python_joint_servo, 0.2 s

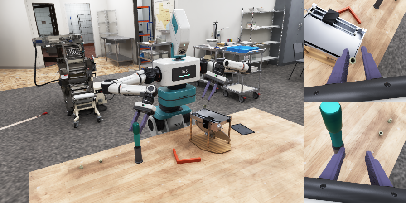R joints 48 85 -52 133 -136 103 106, 388 -503 156, 30 -61 -73, -90 -44 0, 50. L joints 89 41 -71 120 -86 65 37, 409 -15 262, 17 -64 -75, -73 -60 34, 29. Torso joints 305. Base. Camera 1533 -942 768, -85 41 -34, 45 89 -5
right.servo_j([0.836, 1.488, -0.907, 2.317, -2.375, 1.801, 1.843])
right.gripper.move(0.050)
left.servo_j([1.554, 0.715, -1.246, 2.101, -1.492, 1.128, 0.645])
left.gripper.move(0.029)
torso.move(0.305)
base.move(0.000, 0.000, 0.000)

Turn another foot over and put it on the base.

right.servo_j([0.814, 1.696, -0.906, 2.315, -2.180, 1.593, 1.792])
left.servo_j([1.414, 0.862, -1.205, 2.151, -1.444, 0.867, 0.764])
torso.move(0.300)
base.move(0.000, 0.000, 0.001)
